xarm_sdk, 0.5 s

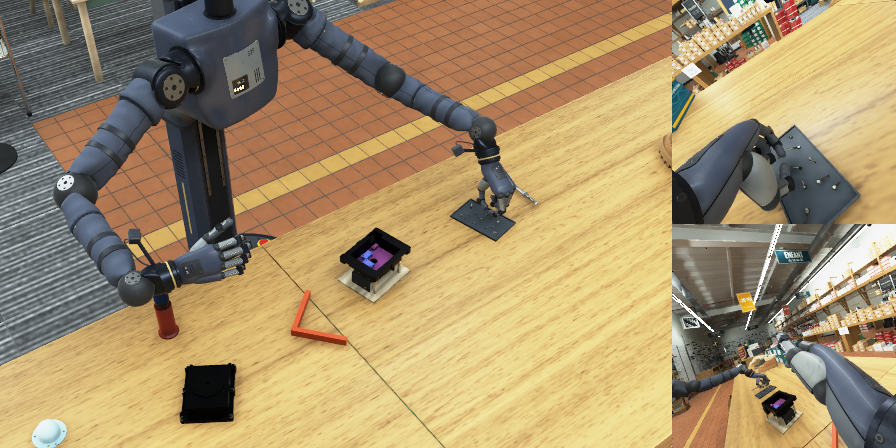R 468 -397 277, -13 95 -28, 84 26 48, 0, tips 65 95 80, 23 80 105, 5 84 111, -13 79 106, -32 68 91. L 709 289 29, -4 -16 -99, -97 25 0, 2, tips 18 -35 106, 18 -59 108, 6 -43 74, -10 -40 66, -21 -39 60. Base. Camera 1418 -1171 1415, -48 56 -67, 76 64 -1
right.set_servo_cartesian([468.4, -396.8, 277.0, 120.4, -55.8, 162.0])
right.set_gripper_position(0)
right.move_thumb(64.8, 95.3, 80.1)
right.move_index(22.8, 80.4, 105.3)
right.move_middle(4.6, 84.1, 111.0)
right.move_ring(-13.2, 78.6, 105.7)
right.move_little(-31.9, 68.2, 91.2)
left.set_servo_cartesian([709.4, 288.8, 29.2, 179.8, -9.6, -104.3])
left.set_gripper_position(14)
left.move_thumb(17.5, -34.6, 106.2)
left.move_index(18.4, -59.1, 107.6)
left.move_middle(6.2, -43.4, 74.4)
left.move_ring(-9.9, -40.2, 65.8)
left.move_little(-21.1, -39.3, 59.7)
base.move(0.0, 0.0, 0.0)

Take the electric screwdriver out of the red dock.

right.set_servo_cartesian([426.7, -485.1, 258.3, 93.9, -67.8, 172.3])
right.move_thumb(64.4, 95.2, 80.3)
right.move_index(22.8, 80.4, 105.2)
right.move_middle(4.9, 84.3, 111.1)
right.move_ring(-13.0, 77.9, 105.5)
right.move_little(-32.0, 68.3, 91.3)
left.set_servo_cartesian([709.0, 288.4, 30.5, 180.0, -10.1, -104.3])
left.set_gripper_position(13)
left.move_thumb(17.7, -34.7, 106.4)
left.move_index(18.3, -59.2, 107.7)
left.move_middle(6.1, -43.5, 74.5)
left.move_ring(-9.9, -40.1, 65.6)
left.move_little(-20.9, -39.4, 59.8)
